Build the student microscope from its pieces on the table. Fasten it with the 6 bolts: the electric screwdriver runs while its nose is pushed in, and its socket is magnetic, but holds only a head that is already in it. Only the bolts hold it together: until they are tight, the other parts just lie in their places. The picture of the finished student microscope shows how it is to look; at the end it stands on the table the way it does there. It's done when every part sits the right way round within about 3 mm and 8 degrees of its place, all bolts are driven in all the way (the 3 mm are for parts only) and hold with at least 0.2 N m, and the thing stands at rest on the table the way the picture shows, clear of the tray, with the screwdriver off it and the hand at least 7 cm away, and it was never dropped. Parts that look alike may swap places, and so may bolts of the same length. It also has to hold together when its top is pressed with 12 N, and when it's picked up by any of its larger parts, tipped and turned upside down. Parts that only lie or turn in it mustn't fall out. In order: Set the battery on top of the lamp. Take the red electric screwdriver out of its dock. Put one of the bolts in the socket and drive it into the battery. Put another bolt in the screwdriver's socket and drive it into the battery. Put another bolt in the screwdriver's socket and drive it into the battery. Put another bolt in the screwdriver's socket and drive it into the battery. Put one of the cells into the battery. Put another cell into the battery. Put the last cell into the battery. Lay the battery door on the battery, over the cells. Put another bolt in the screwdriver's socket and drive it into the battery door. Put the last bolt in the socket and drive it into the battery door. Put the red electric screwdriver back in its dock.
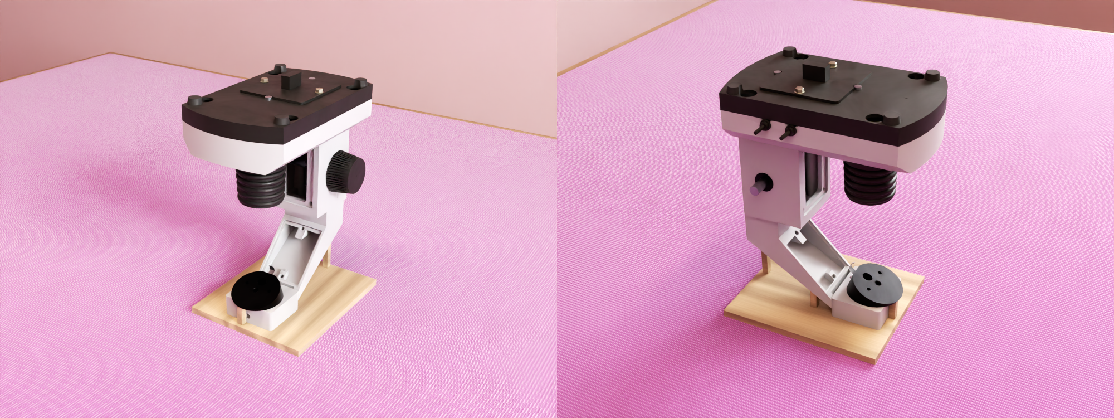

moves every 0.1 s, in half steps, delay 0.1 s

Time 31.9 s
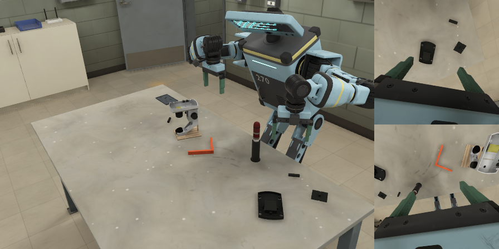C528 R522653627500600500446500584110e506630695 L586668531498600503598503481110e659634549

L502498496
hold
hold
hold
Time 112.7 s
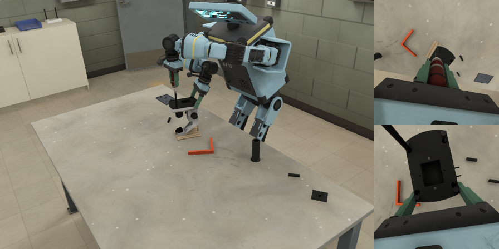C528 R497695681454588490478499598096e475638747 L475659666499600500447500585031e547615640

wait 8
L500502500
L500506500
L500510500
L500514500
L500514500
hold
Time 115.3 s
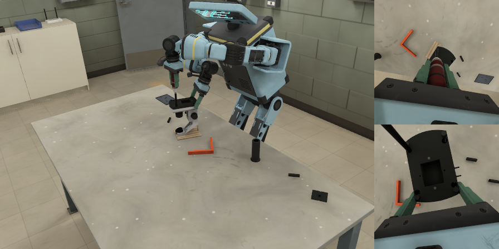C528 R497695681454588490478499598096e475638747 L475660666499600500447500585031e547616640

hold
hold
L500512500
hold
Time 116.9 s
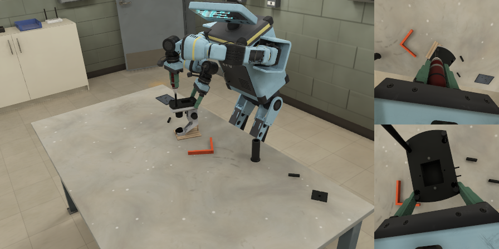C528 R497695681454588490478499598096e475638747 L475661666499600500447500585031e547616639

L500510500
hold
hold
hold
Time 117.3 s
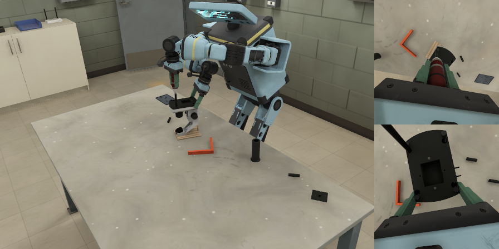C528 R497695681454588490478499598096e475638747 L475661666499600500447500585031e547616639

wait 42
R500500500500500500514 L500508500
L500506500
L500500500
L500492500
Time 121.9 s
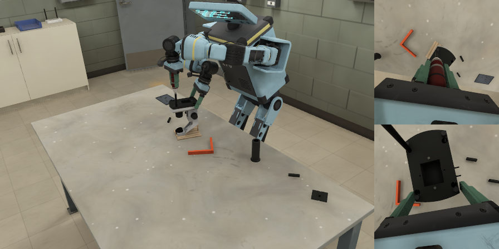C528 R497695681454588490478499598110e475638747 L475661666499600500447500585031e547616639

L500482500
R501496499 L500464503
R507488502 L501450513
R512476505 L500450533
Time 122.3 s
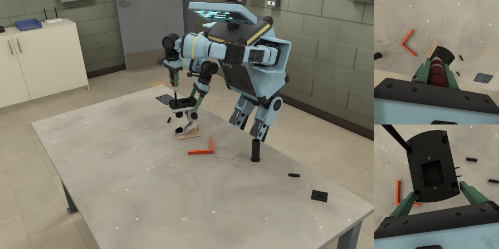C528 R497695681454588490478499598110e475638747 L475657666500600500447500585031e547614640

R513468512503496497500 L497458554
R508466527507488493500e488476519 L494470578
R497474548512480489463 L495480593500500497500
R482486570515470484500 L494484602
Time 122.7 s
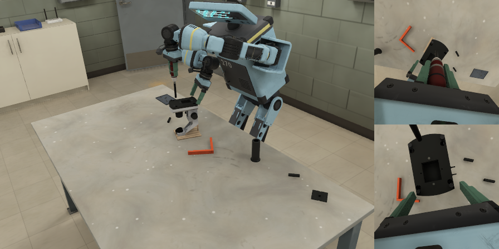C528 R499689684456590491474497597110e474634748 L474648677500600500447500585031e543609646

R471500588520462480460 L494490599
R464500594520458477460 L495484590
R463502597520456474460 L496488573
R463504597518454476460e454506614 L497492551
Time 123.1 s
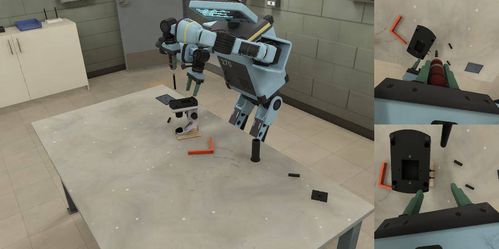C528 R494687701471596493449491586061e462634766 L473645698501600500447500585031e537606658

R464506594516452475464 L498494531
R464512594513452475500
R464520591511454479500
R464532589509454484500
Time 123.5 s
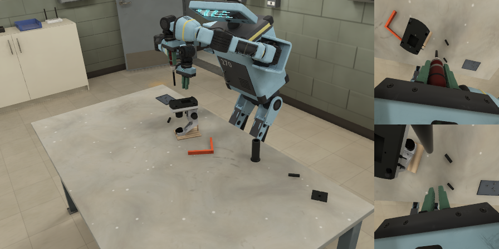C528 R486688722491600497421495561011e454637791 L473644705501600500447500585031e535606663

R463542584506452489500
R463548584503452495500
R461552583501452499500e514514600
R460552584500452500500
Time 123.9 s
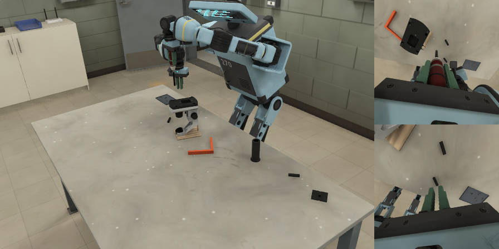C528 R478697740500600500405500530011e454643814 L473644705501600500447500585031e535606662

R461552583500452500500
R461552583501452501500
R462552580501452501500
R462552580500452500500
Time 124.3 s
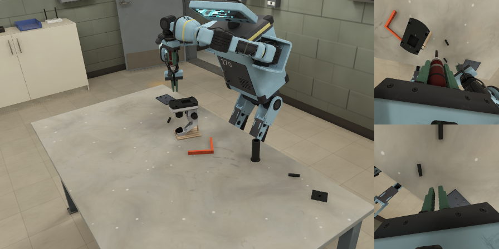C528 R470708758500600500400500495011e459645834 L473644705501600500447500585031e535606662

R462552580500452500500
R461552583500452500500
R463552581500454500500
R465552575499458501500
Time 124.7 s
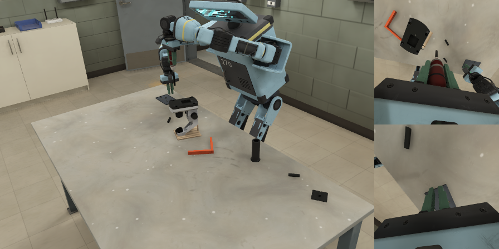C528 R461719776501600500408500460011e468646850 L473644705501600500447500585031e535605662

R473552559500466503500
R481552539501476501500
R489546521500486500500
R497534508
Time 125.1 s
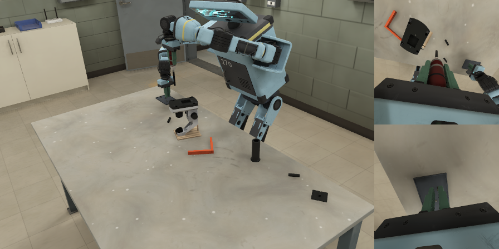C528 R455730788500600500421500439011e474647858 L473644705501600500447500585031e535605663

R500518500
R501508499
R500502500
hold
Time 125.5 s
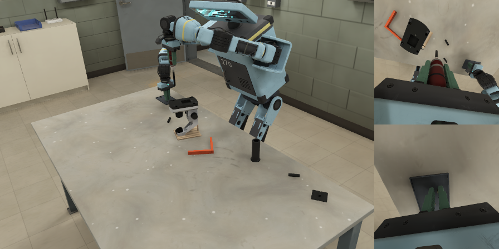C528 R455735789500600499423500437011e474648857 L473644705501600500447500585031e535605663

hold
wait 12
R500502500
R501506499e493496493
R501510499
